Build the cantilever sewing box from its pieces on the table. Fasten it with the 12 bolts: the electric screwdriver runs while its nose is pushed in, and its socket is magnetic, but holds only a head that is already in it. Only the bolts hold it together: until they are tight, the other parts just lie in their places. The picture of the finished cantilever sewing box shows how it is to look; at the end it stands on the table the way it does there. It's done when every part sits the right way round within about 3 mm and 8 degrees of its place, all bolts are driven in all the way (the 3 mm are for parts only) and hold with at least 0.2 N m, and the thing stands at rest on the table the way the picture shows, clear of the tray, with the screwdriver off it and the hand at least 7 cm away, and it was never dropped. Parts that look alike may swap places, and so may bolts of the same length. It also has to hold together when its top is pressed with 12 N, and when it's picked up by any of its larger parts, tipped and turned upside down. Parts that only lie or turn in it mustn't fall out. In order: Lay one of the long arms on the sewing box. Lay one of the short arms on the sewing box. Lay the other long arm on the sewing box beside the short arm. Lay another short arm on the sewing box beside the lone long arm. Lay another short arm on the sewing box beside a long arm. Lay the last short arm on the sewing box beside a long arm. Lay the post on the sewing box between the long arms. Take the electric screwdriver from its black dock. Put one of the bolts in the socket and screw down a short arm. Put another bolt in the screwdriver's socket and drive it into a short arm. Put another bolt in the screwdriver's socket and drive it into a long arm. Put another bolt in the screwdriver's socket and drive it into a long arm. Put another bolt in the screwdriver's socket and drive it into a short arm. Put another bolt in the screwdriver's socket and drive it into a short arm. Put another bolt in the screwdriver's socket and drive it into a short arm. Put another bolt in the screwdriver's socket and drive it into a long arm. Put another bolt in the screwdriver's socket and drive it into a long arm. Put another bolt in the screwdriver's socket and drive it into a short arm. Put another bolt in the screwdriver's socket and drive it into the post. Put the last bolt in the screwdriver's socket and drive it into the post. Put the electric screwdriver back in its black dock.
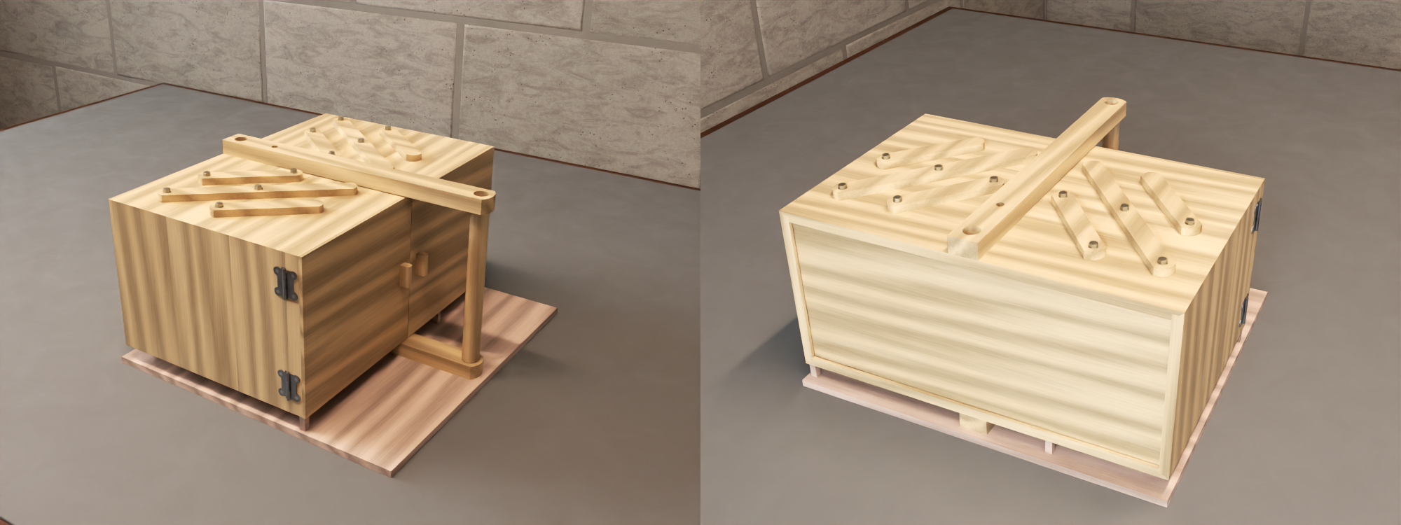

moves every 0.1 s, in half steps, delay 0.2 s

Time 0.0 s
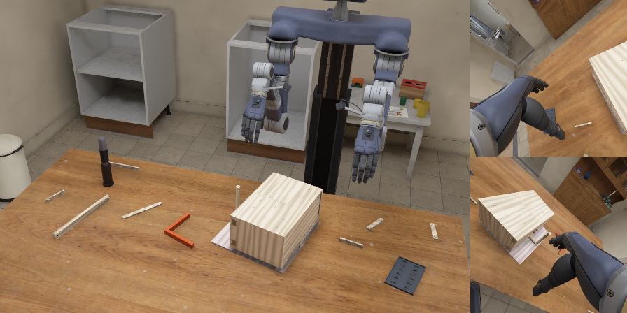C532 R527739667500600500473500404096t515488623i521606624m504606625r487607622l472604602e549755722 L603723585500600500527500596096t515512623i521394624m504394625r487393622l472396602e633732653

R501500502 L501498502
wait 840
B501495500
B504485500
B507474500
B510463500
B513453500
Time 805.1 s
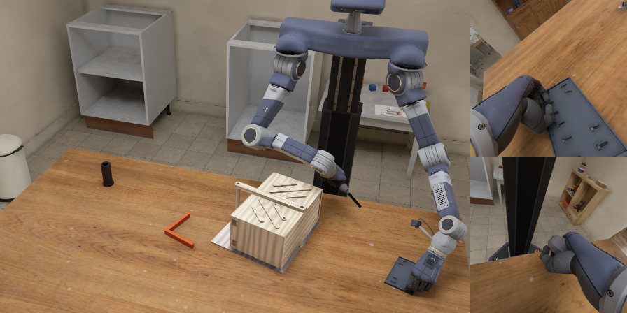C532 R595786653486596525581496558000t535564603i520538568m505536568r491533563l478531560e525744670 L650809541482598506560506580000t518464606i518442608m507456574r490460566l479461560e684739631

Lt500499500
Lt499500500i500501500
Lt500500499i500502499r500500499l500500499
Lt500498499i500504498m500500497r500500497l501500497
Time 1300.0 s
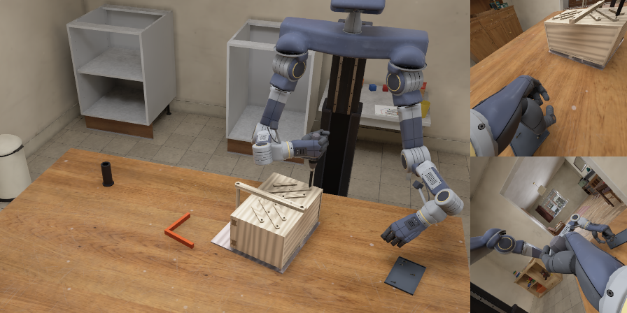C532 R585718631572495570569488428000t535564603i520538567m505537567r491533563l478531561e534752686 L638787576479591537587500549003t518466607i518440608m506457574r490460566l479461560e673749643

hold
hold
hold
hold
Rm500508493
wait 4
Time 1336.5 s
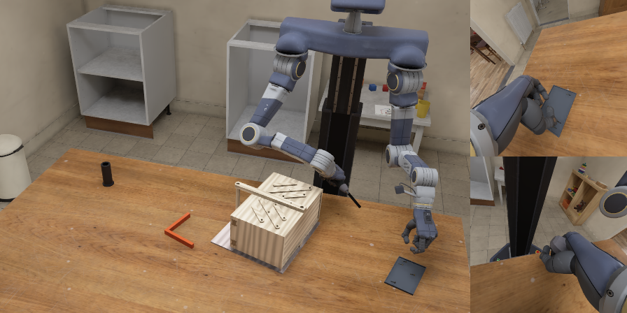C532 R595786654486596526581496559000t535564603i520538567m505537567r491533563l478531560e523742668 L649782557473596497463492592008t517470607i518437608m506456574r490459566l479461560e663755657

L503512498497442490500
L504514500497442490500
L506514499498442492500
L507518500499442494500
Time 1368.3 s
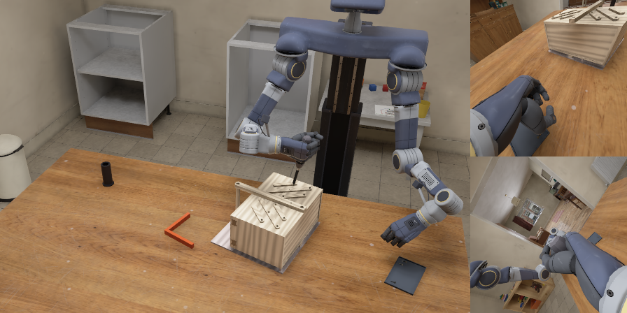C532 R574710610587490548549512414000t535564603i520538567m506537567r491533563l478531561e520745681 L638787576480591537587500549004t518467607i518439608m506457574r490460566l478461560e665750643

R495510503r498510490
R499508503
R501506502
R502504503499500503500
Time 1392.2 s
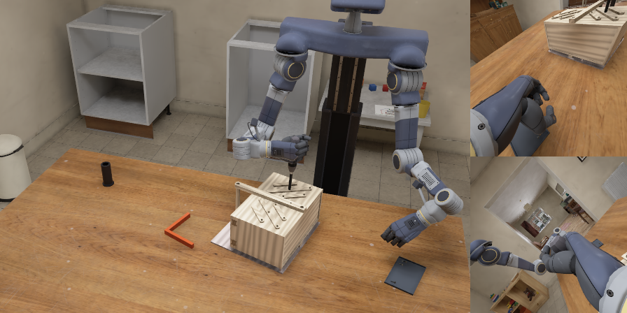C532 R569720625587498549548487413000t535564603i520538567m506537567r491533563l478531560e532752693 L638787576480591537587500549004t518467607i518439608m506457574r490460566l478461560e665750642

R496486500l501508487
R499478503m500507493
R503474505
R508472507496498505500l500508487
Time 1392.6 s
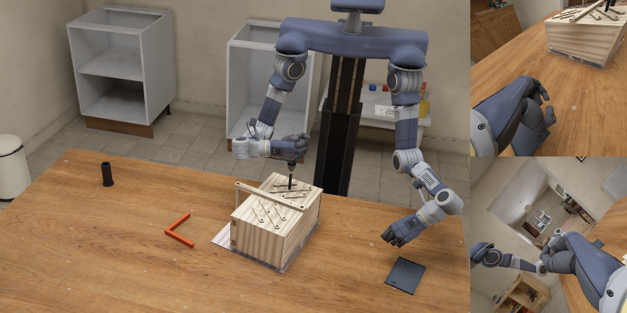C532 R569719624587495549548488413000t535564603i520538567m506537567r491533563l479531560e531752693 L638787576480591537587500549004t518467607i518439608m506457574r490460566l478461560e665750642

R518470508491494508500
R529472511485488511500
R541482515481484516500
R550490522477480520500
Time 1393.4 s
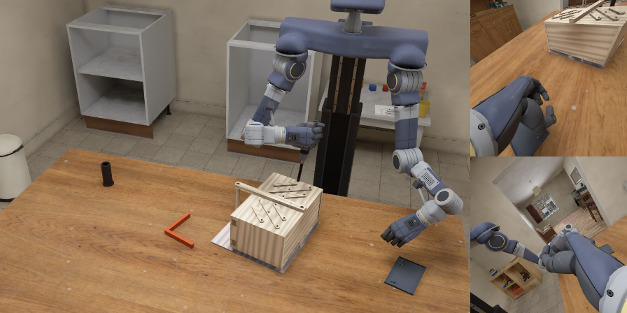C532 R581712630576520562565480427000t535564603i520538567m506537567r491533563l478531560e523747684 L638787576480591537587500549004t518467607i518439608m506457574r490460566l478461560e665750642

R551548528468472521500
R550554526468472521500
R547562526468470521500
R545568525467468519500e504492470
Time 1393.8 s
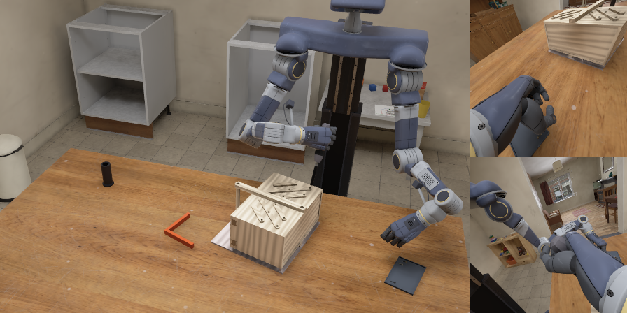C532 R593723637553550568584477451000t535564603i520538567m506537567r491533563l478531560e522744676 L638787576480591537587500549004t518467607i518439608m506457574r490460566l478461560e665750643

R537570525468468516500
R528572525469466514500
R517574529469464511500
R506576531470462508500i500507493e503498494
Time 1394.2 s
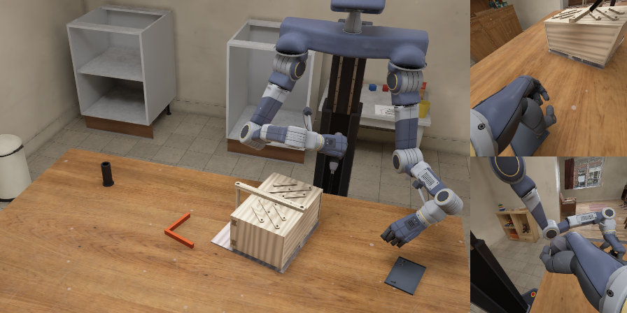C532 R601740642528571564596481479000t535564603i520538567m506537567r491533563l478531560e524743670 L638787576480591537587500549004t518467607i518439608m506457574r490460566l478461560e665750643

R496574530472462507500
R489572529472460504500
R486572527473460502500i501507493
R482574524473460502500
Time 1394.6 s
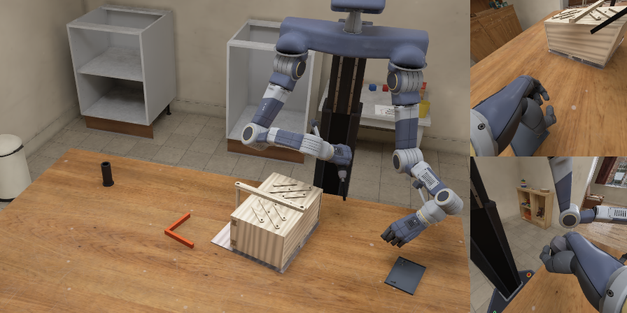C532 R602756647509583555599485508000t535564603i520539567m506537567r491533563l478531560e525743669 L638787576480591537587500549004t518467607i518439608m506457574r490460566l478461560e665750643

R480574521476460502500l500508487e495500503
R482570517478464501500
R486558512481470499500
R492546509486476499500
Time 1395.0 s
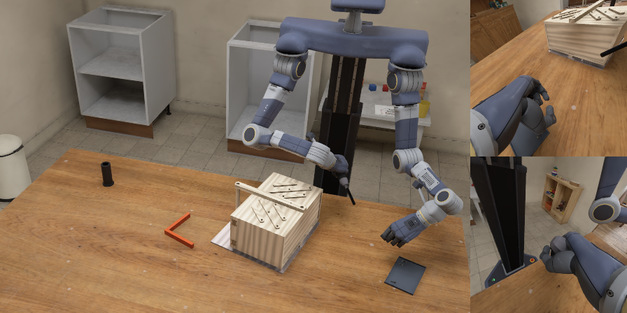C532 R597776652491593537590491543000t535564603i520539567m506537567r491533563l478531560e526744671 L638787576480591537587500549004t518467607i518439608m506457574r490460566l478461560e665750643

R495530507491484501500
R497516506493490500500
R498506504m499508493
hold
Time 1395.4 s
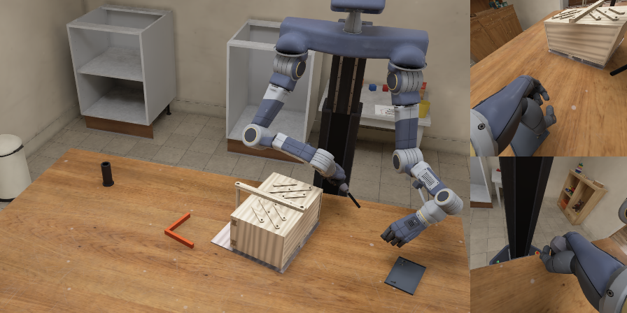C532 R595785654486595528582496557000t535564603i520539567m506537567r491533563l478531560e526744671 L638787576480591537587500549004t518467607i518439608m506457574r490460566l478461560e665750643

hold
Ri501506492
hold
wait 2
R501498502499500498500
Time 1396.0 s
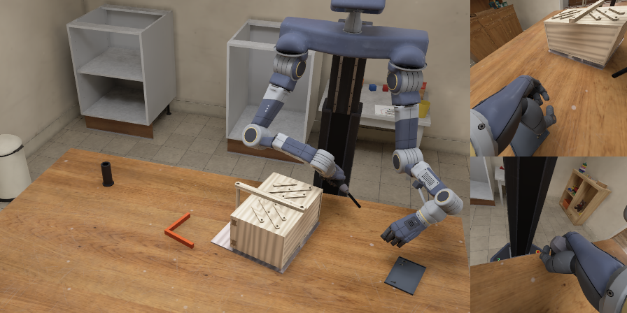C532 R595786654486596526581496559000t535564603i520538567m505537567r491533563l478531560e526744671 L638787576480591537587500549004t518467607i518439608m506457574r490460566l478461560e665750643

Rm500507493
hold
R499496503
hold
hold
hold
hold
hold
Rr499510491
hold
hold
hold
hold
hold
Rm500507492
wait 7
Rm500507493
hold
Rr498510490
hold
hold
Ri500507493
hold
hold
hold
hold
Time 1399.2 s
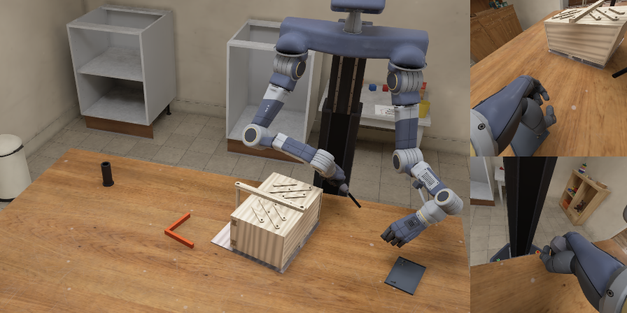C532 R595786654486596526581496559000t535564603i520539567m505537567r491533563l478531560e526744671 L638787576480591537587500549004t518467607i518439608m506457574r490460566l478461560e665750643

Rr499510490
Ri501506492
hold
hold
hold
hold
hold
hold
hold
hold
hold
hold
Rr499510491
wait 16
Rr499510490
hold
hold
hold
hold
hold
hold
hold
hold
hold
hold
Rm499507493
hold
hold
hold
hold
hold
hold
hold
Ri501507493
Rm500507493
hold
hold
hold
hold
hold
hold
hold
hold
hold
hold
Rm500507493
hold
hold
Ri500506492
Rr498510491 L499500503502498499500
L498500504505496497500
L497502506511492496500
L496504509520486491500
L493506511529480486500
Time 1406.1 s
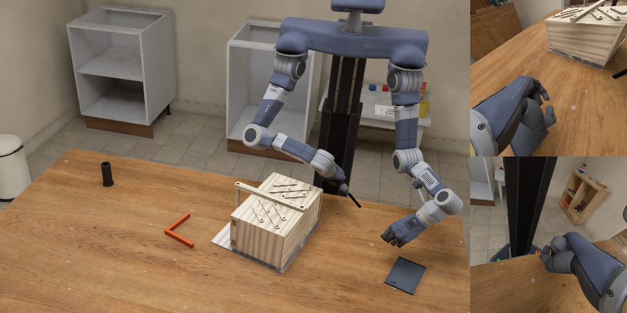C532 R595786654486596526581496559000t535564603i520538567m505537567r490533563l478531560e526744671 L638787576480590538587498550004t518467607i518439608m506457574r490460566l478461560e665750642

L489506513536474482500
Ri501506492 L490506515540470477500
L490506515541466474500
Rr499510490 L491504512538464473500
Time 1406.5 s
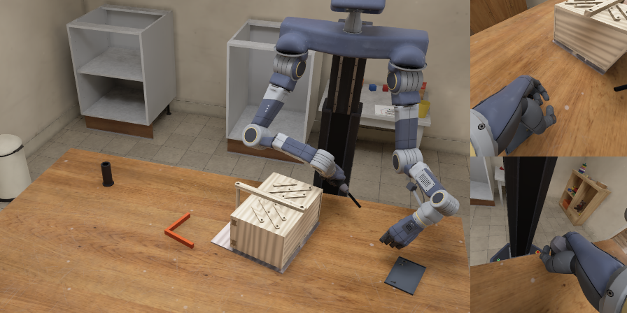C532 R595786654486596526581496559000t535564603i520538567m505537567r490533563l478531560e526744671 L637788579482582554577478560004t518467607i518439608m506457574r490460566l478461560e664750641

L491502512537464472500
L492500509535462468500
L492500507532460468500
L494500506529460467500
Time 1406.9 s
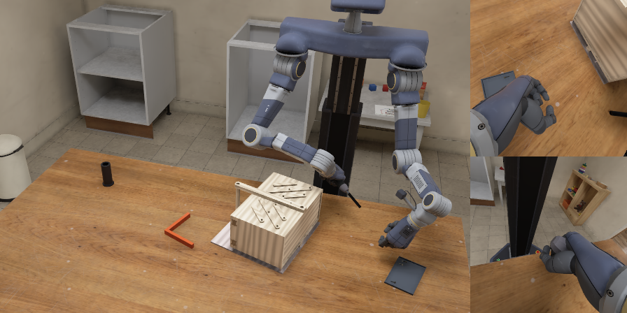C532 R595786654486596526581496559000t535564603i520538567m505537567r491533563l478531560e526744671 L635789582480567572552445566004t518467607i518439608m506457574r490460566l478461560e663749638

L496498505526460464500
L498498504522460462500
L499498503520458463500
L500498500517456462500
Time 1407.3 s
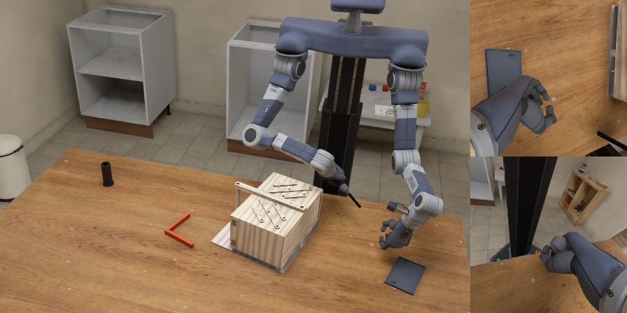C532 R595786654486596526581496559000t535564603i520538567m505537567r491533563l478531560e526744671 L633789583471555578508420559004t518467607i518439608m506457574r490460566l478461560e660747635

L501498497514458460500
L503500498511458459500
L505502497508456458500
L506502494505456458500
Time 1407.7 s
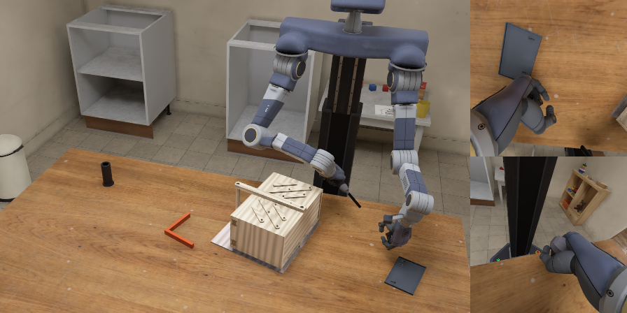C532 R595786654486596526581496559000t535564603i520538567m505537567r491533563l478531560e526744671 L633789583462556574466417545004t518467607i518439608m506457574r490460566l478461560e658746633

L508502493501458458500e495492487
L509502492497460460500e517490481
L511502491496460461500e539482472
Ri501507493 L513502490493460460500e546476468
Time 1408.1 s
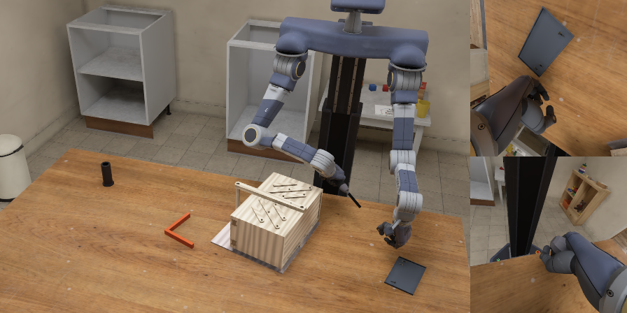C532 R594786654486596526581496559000t535564603i520538567m505537567r491533563l478531560e526744671 L634790581459567562429434525004t518467607i518439608m506457574r490460566l478461560e658745630

Rr499510491 L516504491490460459500e537474469
L516504488487460461500e525474472
L515504486484462461500e513476474
L515506486482464462500e500482477
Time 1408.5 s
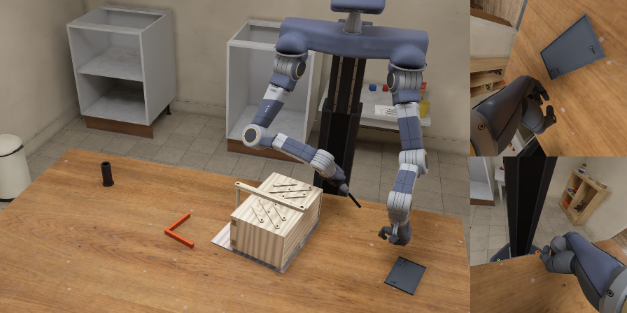C532 R595786654486596526581496559000t535564603i520539567m505537567r491533563l478531560e526744671 L638792577466582546408460503004t518467607i518439608m506457574r490460566l478461560e666740624

L515506486478464462500
Rr499510490 L517506485476464463500
L517506485473466462500e481490488
L514506485472466463500
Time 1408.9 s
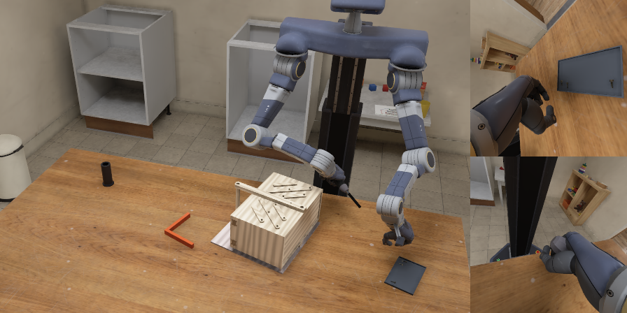C532 R595786654486596526581496559000t535564603i520539567m505537567r491533563l478531560e526745671 L642794573482595524403487480004t518467607i518439608m506457574r490460566l478461560e665737621

L514508485470468464500
L514508488472472468500
L510506490476478475500
L509504492481484483500
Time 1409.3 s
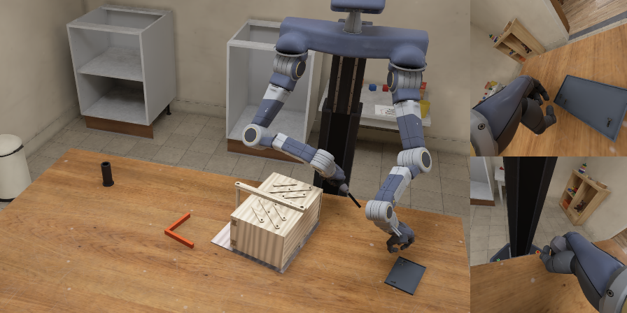C532 R595786654486596526581496559000t535564603i520539567m505537567r491533563l478531560e526744671 L646796569503600504409505459004t518467607i518439608m506457574r490460566l478461560e661736619

Ri500506492 L505504497487490489500
L503502501493496492500
hold
L501498502500500500500
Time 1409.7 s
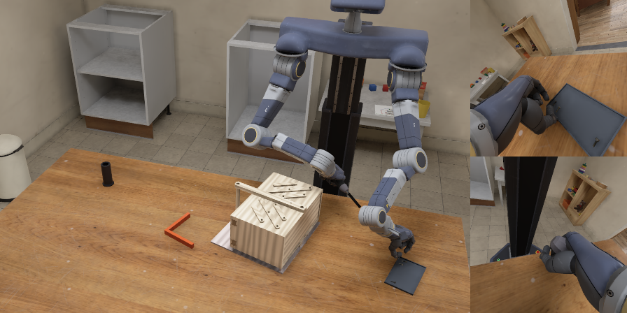C532 R594786654486596526581496559000t535564603i520539567m505537567r491533563l478531560e526744671 L648797566518598491417510446004t518467607i518439608m506457574r490460566l478461560e657736618

hold
hold
hold
hold
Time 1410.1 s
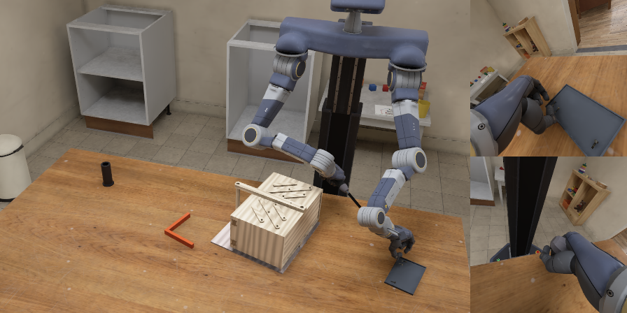C532 R595786654486596526581496559000t535564603i520539567m505537567r491533563l478531561e526744671 L648797566520598490417511446004t518467607i518439608m506457574r490460566l478461560e657735618

hold
Ri501506492
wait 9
Rl501508488
hold
hold
hold
hold
hold
hold
Ri501507493
Rl500508487
hold
hold
hold
hold
hold
hold
hold
Rr498510490
Ri500506492
hold
hold
hold
hold
hold
hold
hold
Rr499510490
hold
hold
Rl500508488
Ri501506492
hold
hold
hold
hold
hold
Rl500508487
hold
hold
hold
hold
hold
Rr499510491 L501498502501502502500
L501496502502504503500
L506496503505510509500t500501500i500499500
Ri501507493 L511494503509518516500
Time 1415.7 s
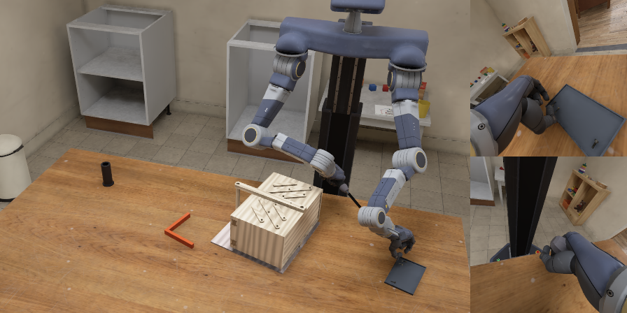C532 R594786654486596526581496559000t535564603i520538567m505537567r491533563l478531561e526744671 L648797566518598491416511447004t518467607i518439608m506457574r490460566l478461560e658736618

L514492504512526521500
L516492504515534526500
Rr499510490 L517492506517540529500t500501500
L513492506516546532500e550506522
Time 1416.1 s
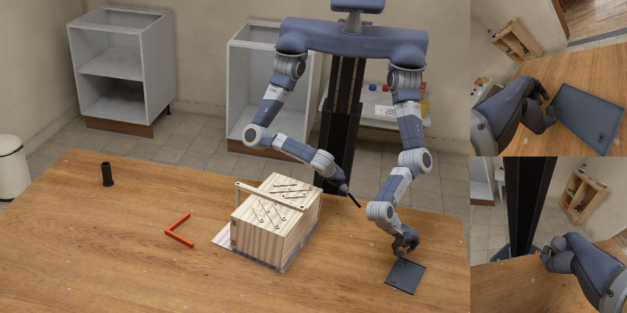C532 R595786654486596526581496559000t535564603i520539567m505537567r491533563l478531561e526744671 L651796566501600498406501465005t518468607i518438608m506457574r490460566l478461560e666738622

L509494508515548530500
L508494509513548530500
L504494511508550530500
L501496513504550528500
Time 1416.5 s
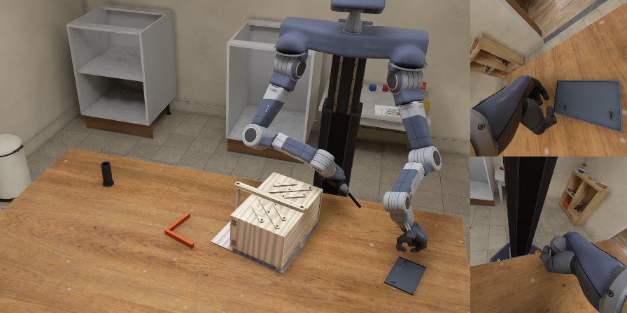C532 R595786654486596526581496559000t535564603i520539567m505537567r491533563l478531561e526744671 L652795568480597513402480499006t518468607i518438608m506457574r490460566l478461560e676740628

L499498514501550525500
Rm500507492 L495498512498552524500e527510535
Ri500506492 L494498510494552522500
L493500508490552519500
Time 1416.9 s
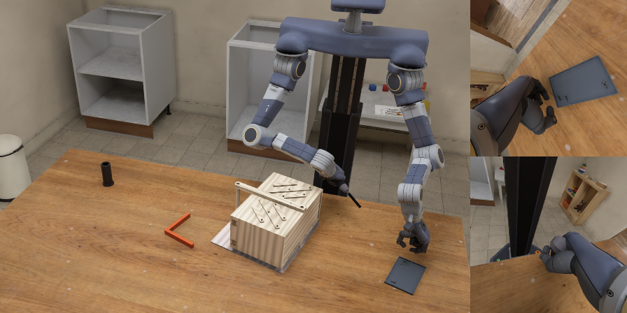C532 R595786654486596526581496559000t535564603i520539567m505537567r491533563l478531561e526744671 L652794571468591525415461536006t518468607i518438608m506457574r490460566l478461560e682743637

L491502508489552518500
L491500505486550515500e515508538
L490502503480548514500
L492504498476548510500
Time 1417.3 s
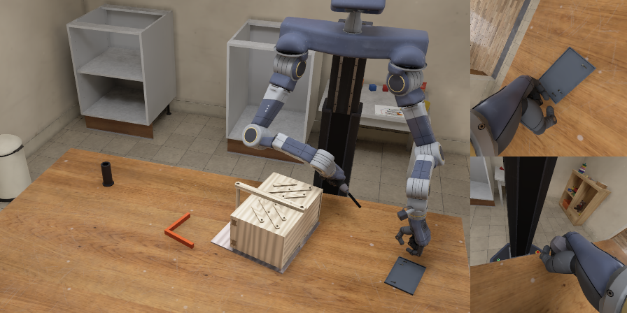C532 R595786654486596526581496559000t535564603i520539567m506537567r491533563l478531561e526744671 L650794572467589531442455568006t518468607i518438608m506457574r490460566l478461560e686746646

L490504494473546506500
L492502491470544504500e503508540
Ri501506492 L496504489468542500500
Rm500507493 L497504488466540497500
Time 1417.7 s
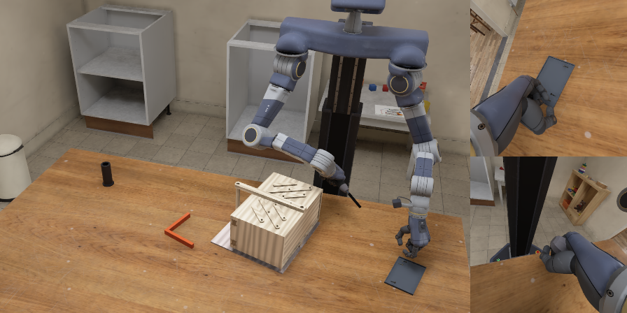C532 R595786654486596526581496559000t535564603i520539567m506537567r491533563l478531561e526744671 L649795570472593523474469591006t518468607i518438608m506457574r490460566l478461560e686748655

L499504487467534496500
L500502488472526495500
L501502490478520494500
L501500495486512496500
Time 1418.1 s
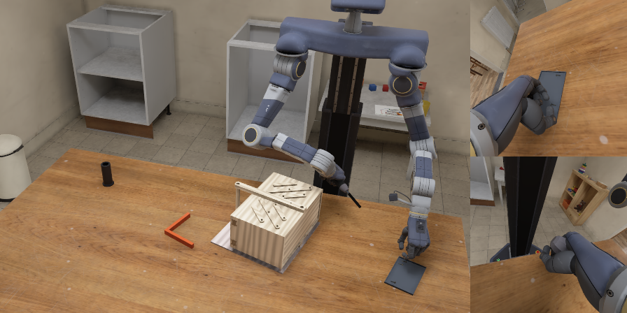C532 R595786654486596526581496559000t535564603i520538567m506537567r491533563l478531561e526744671 L649797566479598507499493600006t518468607i518438608m506457574r490460566l478461560e686750663

L502500499493506500500
hold
hold
hold
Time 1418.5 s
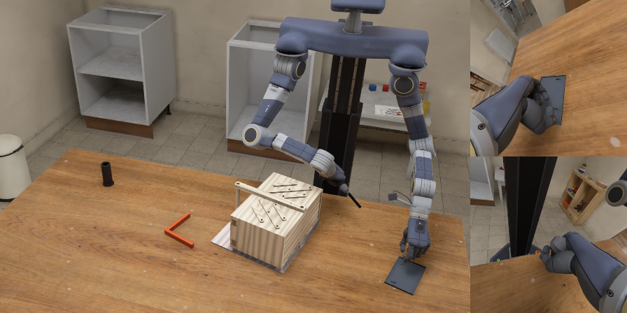C532 R595786654486596526581496559000t535564603i520538567m506537567r491533563l478531561e526744671 L649797565481598501505500600006t518468607i518438608m506457574r490460566l478461560e686750665

hold
hold
hold
Rl500508486
hold
hold
Ri501507493
hold
hold
hold
hold
hold
Rl501508487
hold
Rr498510490
Rm499507493
hold
Ri500506492l500508487
hold
hold
hold
hold
hold
Rr499510490
Rm500507493
hold
hold
hold
hold
Rr499510491
hold
Ri501507493
hold
hold
Rm500507493
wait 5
L498500501t500497500i500503500
Ri501506492 L498506501497508499500t500495498i500505498m500500499r500500499l501500499e514494496
L499514503496518500500t501488494i502510494m500500497r500500497l501500497
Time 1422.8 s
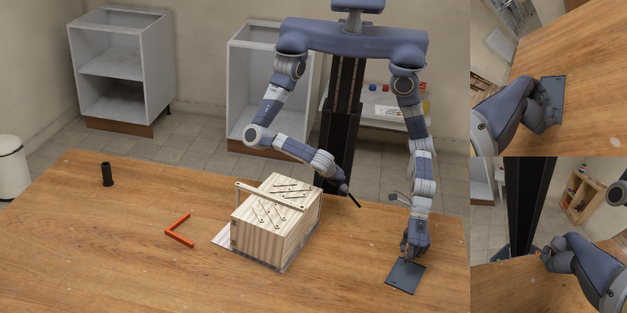C532 R595786654486596526581496559000t535564603i520539567m505537567r491533563l478531560e526744671 L649797565481598501505500600006t518468607i518438608m506457574r490460566l478461560e686750665

L499524503494528501500t502484491i503515491m500500497
L499534503492534502500t501488494i502510495m500500497r500500497l500500497
L499532503494530501500t499506503i498494505m500500502r500500502l500500502
L499526503496520500500t499507503i499494504m500500504r500500502l500500502
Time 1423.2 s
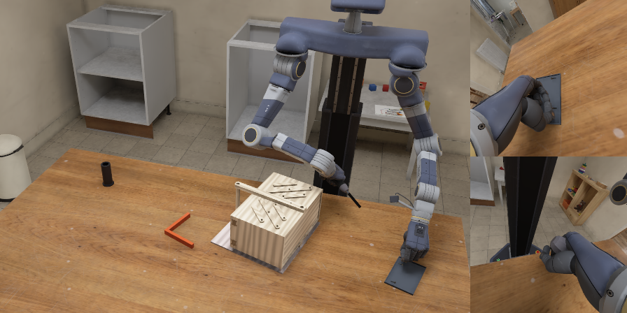C532 R595786654486596526581496559000t535564603i520538567m505537567r491533563l478531560e526744671 L649803565480598501524504597000t519458603i520447604m506457571r490460563l479461557e693746663

L499520503i498494503m500500502
Rr499510490 L499516503498502501500t500503502m500500501r500500501l500500501
L498510504
L499508503m500500501
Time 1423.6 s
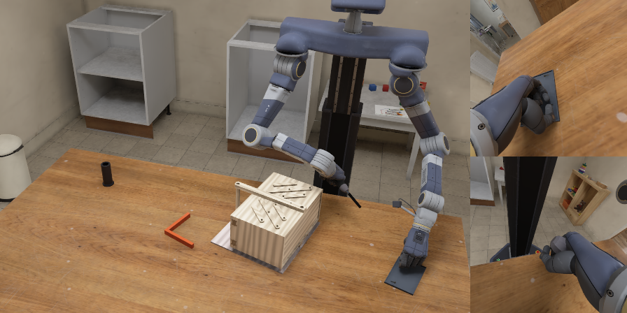C532 R595786654486596526581496559000t535564603i520538567m505537567r491533563l478531560e526744671 L649808565480598501533506594001t518465606i518441608m506457573r490460565l479461559e695744661

L501506502
Rl500508488 L499506503
hold
hold
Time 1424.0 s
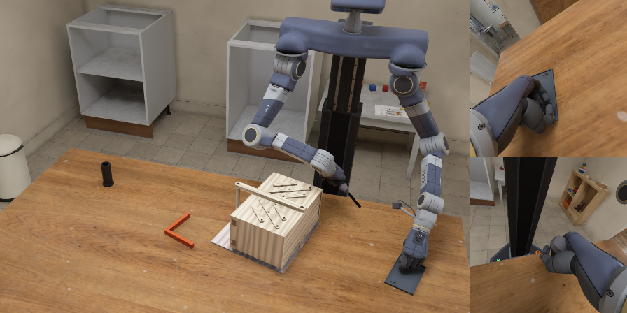C532 R595786654486596526581496559000t535564603i520538567m505537567r491533563l478531560e526744671 L649809565480598500533506594001t518465606i518441608m506457574r490460566l479461559e695745660

R500498500 Lt499501500
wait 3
Ri500507493 Lt499501501
hold
L499504503
Lt499498501i500502500
Lt499496500i500505500
Li501505500
Lt500496500i501505500
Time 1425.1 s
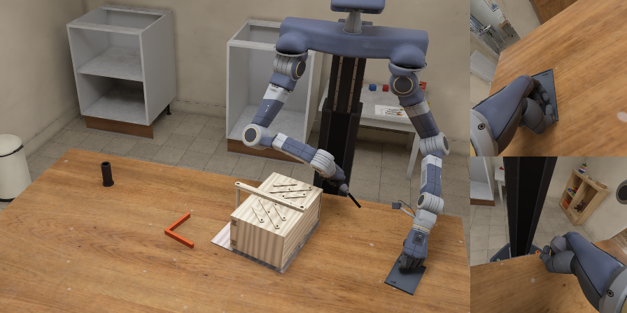C532 R595786654486596526581496559000t535564603i520539567m505537567r491533563l478531561e526744671 L649809565480598501533506594001t518465606i518441608m506457574r490460566l479461559e695745660

Li501505500
Ri501506492
Rl501508487 Lt499497500
L499502503t499500499i500501499
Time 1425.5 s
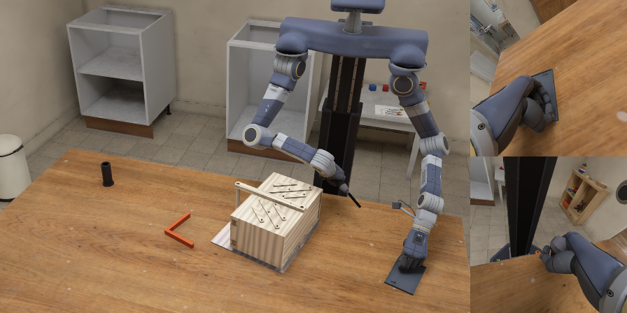C532 R595786654486596526581496559000t535564603i520539567m505537567r491533563l478531561e526744671 L649809565480598501533506594000t518461606i519447608m506457574r490460566l479461559e695745660

Lt499497498i500504497m500500498r500499498l500500498
Lt500497498m500500497r500500497
Rl500508487 Lm500500497r500500497l501500497
Li501504498m500500497r500500497
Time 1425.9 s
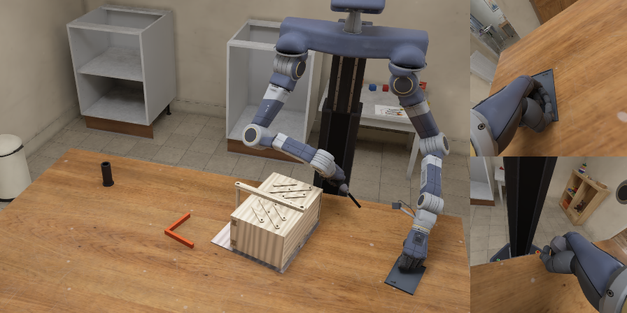C532 R595786654486596526581496559000t535564603i520539567m505537567r491533563l478531561e526744671 L649809565480598500533506594000t518461606i519448608m506457573r490460565l478461558e695745660

Lm500500497r500500497l501499498
Lm500500497r500500497l500500498
Lm500500497r500500497l500500498
Rr498510491 Lm500500497r500499498l500500498
